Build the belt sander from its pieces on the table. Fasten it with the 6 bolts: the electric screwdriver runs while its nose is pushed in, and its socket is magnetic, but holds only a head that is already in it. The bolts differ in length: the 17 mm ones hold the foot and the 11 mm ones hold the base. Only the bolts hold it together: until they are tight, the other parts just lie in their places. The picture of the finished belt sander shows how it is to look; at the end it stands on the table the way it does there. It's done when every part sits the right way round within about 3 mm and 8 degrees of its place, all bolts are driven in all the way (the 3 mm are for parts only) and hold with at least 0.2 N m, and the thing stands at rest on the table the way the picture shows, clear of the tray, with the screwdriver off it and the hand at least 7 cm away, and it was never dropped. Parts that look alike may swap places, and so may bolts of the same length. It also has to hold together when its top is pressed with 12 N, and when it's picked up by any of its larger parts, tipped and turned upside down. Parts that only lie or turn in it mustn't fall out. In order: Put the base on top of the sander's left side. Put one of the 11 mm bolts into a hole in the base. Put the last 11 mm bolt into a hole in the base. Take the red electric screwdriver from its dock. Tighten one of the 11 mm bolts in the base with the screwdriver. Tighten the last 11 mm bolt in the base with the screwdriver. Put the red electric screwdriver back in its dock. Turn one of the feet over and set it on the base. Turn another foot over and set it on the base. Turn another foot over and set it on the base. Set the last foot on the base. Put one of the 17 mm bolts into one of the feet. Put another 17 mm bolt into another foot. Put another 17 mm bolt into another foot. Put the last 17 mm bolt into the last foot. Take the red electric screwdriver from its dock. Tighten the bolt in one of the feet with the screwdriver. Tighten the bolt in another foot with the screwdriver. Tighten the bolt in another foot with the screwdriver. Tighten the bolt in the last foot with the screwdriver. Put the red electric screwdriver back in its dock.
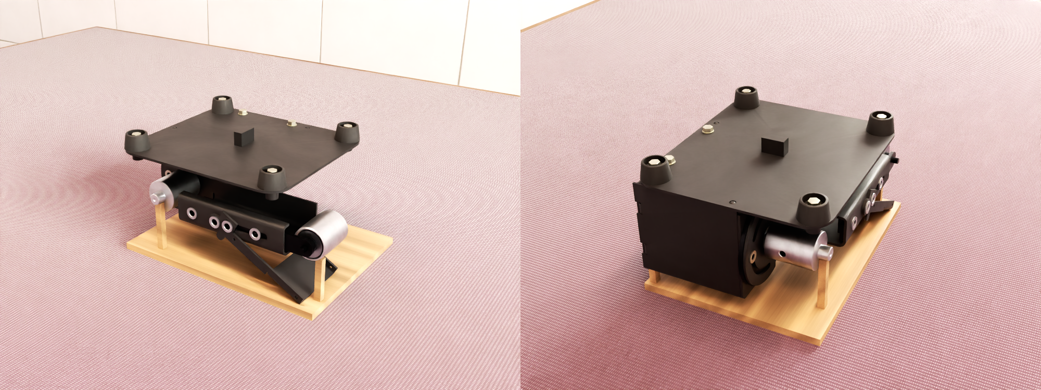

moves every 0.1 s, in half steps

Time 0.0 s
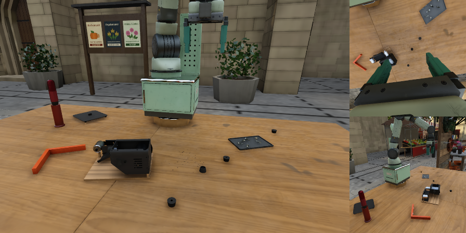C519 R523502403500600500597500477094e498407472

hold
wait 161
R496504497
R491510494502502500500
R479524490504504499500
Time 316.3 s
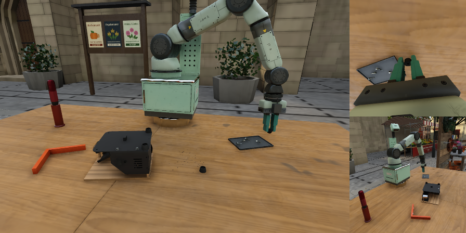C519 R604583441501600492600500503020e562454457

R447486444533522498500
R447488444533524496500
R449492446533524496500
R451494446532524494500
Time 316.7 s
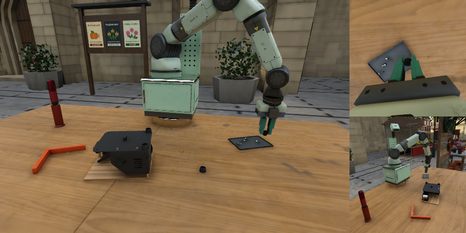C519 R592580428503598518599500484020e546455434

R451496448532522494500
R447498446532524492500
R451500446530522491500
R451502444530524489500
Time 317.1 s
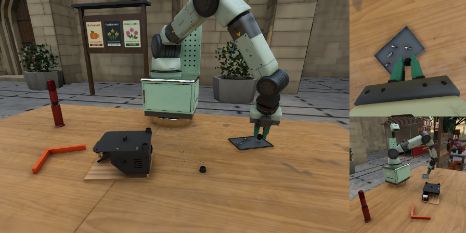C519 R583579419511593535595500470020e528462418

R451502444531524487500
R447504444529522487500
R447506444529522485500
R449510446529524485500
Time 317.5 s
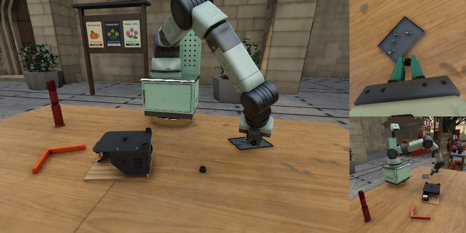C519 R573579407526582551589500455020e511472408

R449512446528524483500
R452512449526522482500
R451514446526524480500
R453516447526524480500
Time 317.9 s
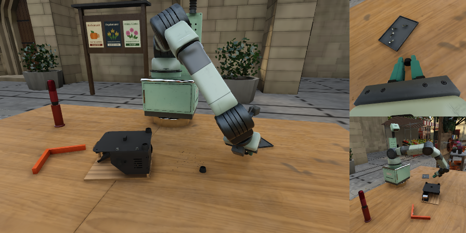C519 R562582395547565560579500439020e496487403

R453518447524522480500
R466518455519518483500
R474520467513514486500
R487518483
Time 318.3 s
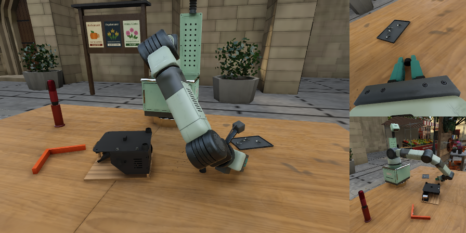C519 R554586385562550561570500429020e488503403

R495512495
hold
hold
hold
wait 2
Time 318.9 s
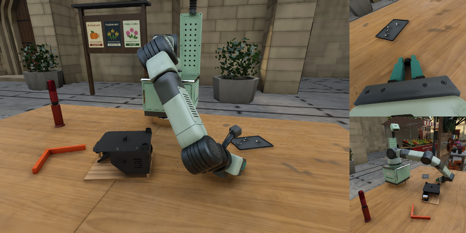C519 R553587384563549561570500428020e488505403

R500502500500500500514
hold
hold
hold
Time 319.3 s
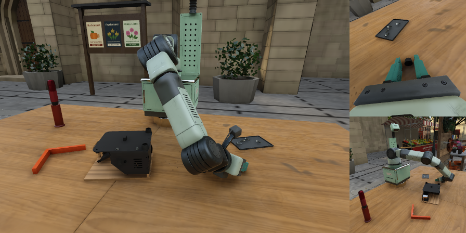C519 R553587384563549561570500428034e488505403

hold
R500498500500500502500
R500500500497500506500
R502500502490500510500
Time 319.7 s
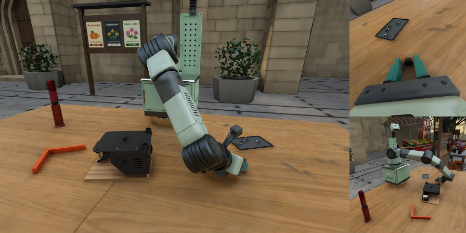C519 R553587384562551560569500428034e488504403

R502502502485500516500e496454497
R502502502480500521500
R500502500475500524500
R500502500473500528500
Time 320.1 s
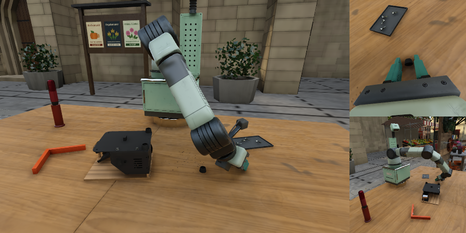C519 R554588385553568551570500428034e489492403

R502502500475500528500
R502502500472500529500
R502502502472500529500
R502502502472500529500
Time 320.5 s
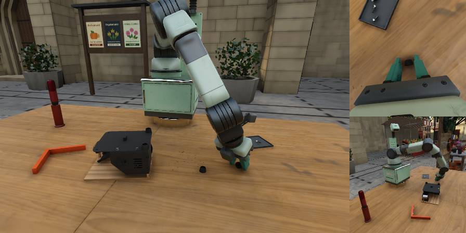C519 R554588385537586535569500428034e497477405

R502502502473500528500
R504502503473500528500
R502504500474500530500
R504504501474500530500
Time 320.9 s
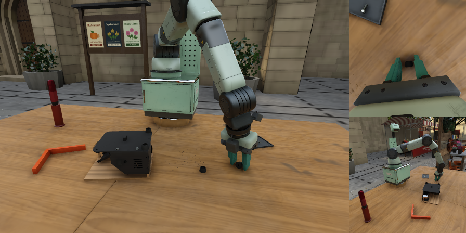C519 R554589385521596520569500428034e512466410

R502502500472500529500
R502502502472500529500
R500502502473500528500
R502502502475500526500
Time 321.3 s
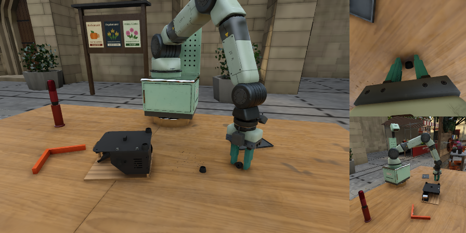C519 R554590386499600498569500428034e532461421

R502502502477500524500
R502502502482500519500
R500502500488500512500
R498500500495500507500
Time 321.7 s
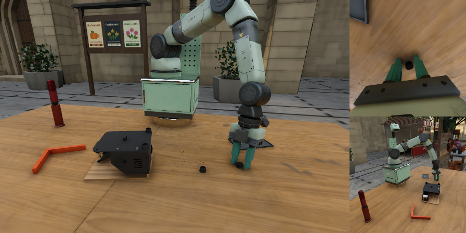C519 R555590386488598487569499428034e546461431

R500500500497500504500
hold
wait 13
R500500498500498500500
R501502496500498500466
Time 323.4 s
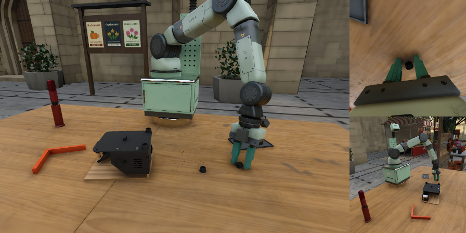C519 R555590386487598486570500428034e548462432

hold
hold
hold
R500502500
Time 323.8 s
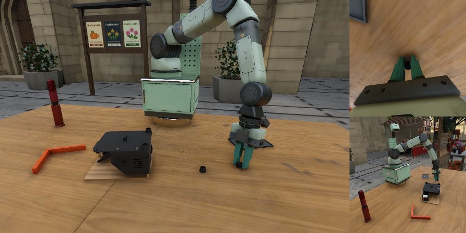C519 R555590385487598487570500428020e548462432

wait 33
R500500500
R500494500
R496484501502502498500
R481470503505504495500
R461458503510508490500
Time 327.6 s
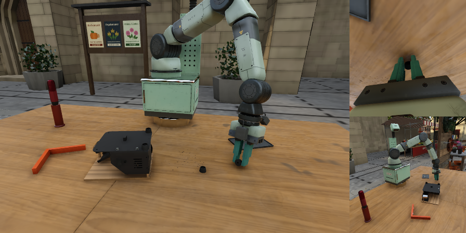C519 R553587386488599488569500428020e545459431

R442448504515510482500
R426442507520514479500
R421440512521516475500
R416440513521516473500
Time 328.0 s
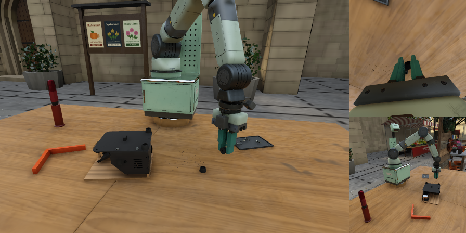C519 R540575387501600500562500421020e522446424

R416440513519516473500
R413440510519516473500
R413444510520516471500
R415452511520518469500
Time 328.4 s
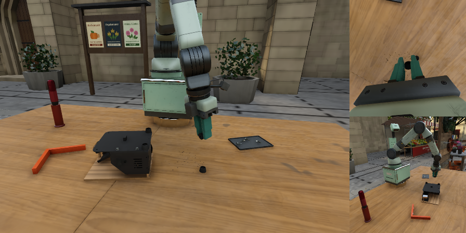C519 R522564389521597512553499415020e492438423

R417460511520518467500e361500513
R419466510518518467500
R421472510516518468500
R421476510514518468500
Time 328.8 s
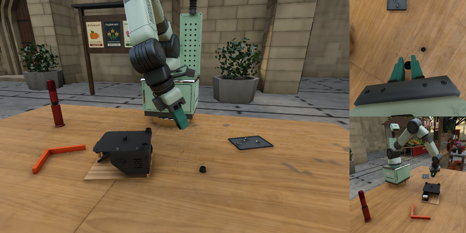C519 R505556391544588520541500409020e466439426

R427482509514516468500
R425488509512516466500
R425492509512518466500
R431496510510518465500
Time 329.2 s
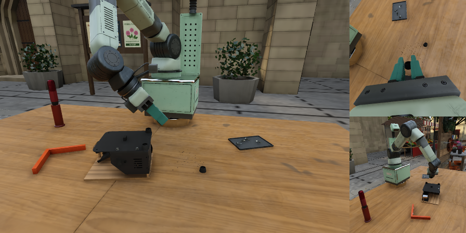C519 R490553393566573520530500405020e447445431

R431498512510518465500
R429502511508518465500
R431502510506516467500e421564530
R429504509506516465500
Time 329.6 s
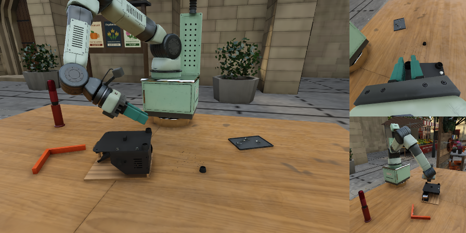C519 R476553395583553515518500402020e430457436

R431506510505518464500
R431508510505518464500
R427508509502518466500
R430510507502516466500
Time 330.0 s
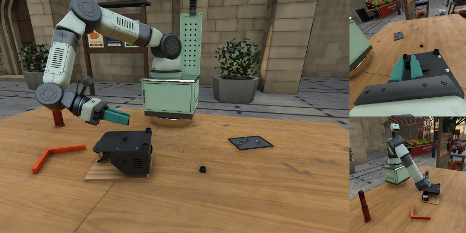C519 R463554397594533506507500400020e417472443

R433512510500518465500
R437516511500516465500
R448522509499514471500
R464524506499510482500
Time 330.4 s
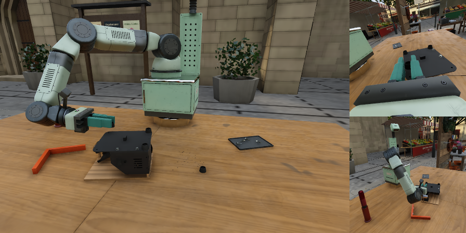C519 R449557399599510495495500400020e410489449

R482520501500506490500
R494512499
hold
R502502500
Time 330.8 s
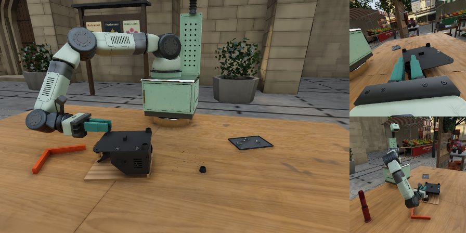C519 R446560399600503492492501400020e409495450

hold
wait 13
R500502500
R500504500
R500506500
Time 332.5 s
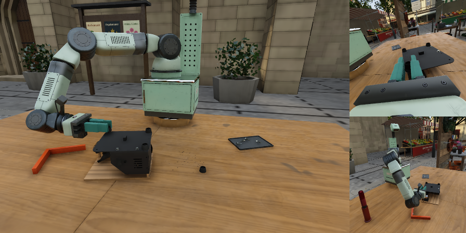C519 R446560399600504492492501400020e410495450

R500506502
R500506502
R498506500
hold
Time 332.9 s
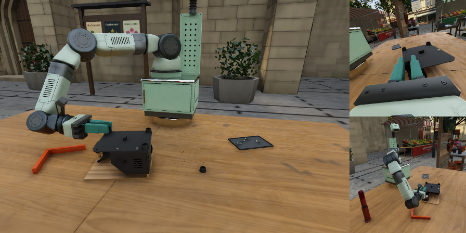C519 R446562399600504492492501400020e410496450

R500504500
R502506500
R502508500
R500500500
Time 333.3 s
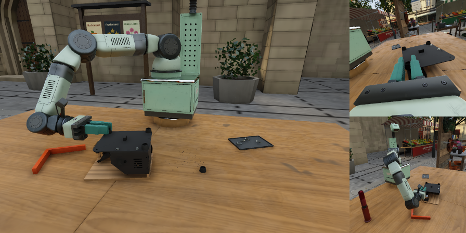C519 R446563399600503492492500400020e410497450

hold
hold
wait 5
R500500500500500500515
R500500500500500500510
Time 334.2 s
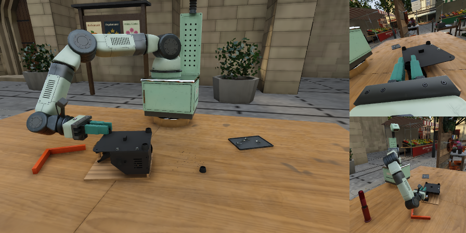C519 R446563399600504492492501400020e410497450

hold
hold
hold
hold
R500494500500500500506
